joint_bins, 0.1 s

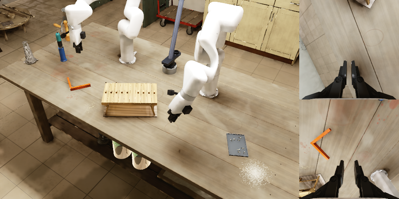R joints -23 -23 -3 144 -1 59 42, 371 -480 200, 0 0 -100, -92 -39 0, 24. L joints -24 2 16 129 29 42 -144, 549 344 170, 22 -31 -93, -86 38 -33, 10. Camera 1419 793 1126, -63 -42 -65, -56 83 0

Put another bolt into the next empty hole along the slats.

128 128 128 128 128 128 128 70 122 133 122 124 132 135 121 29
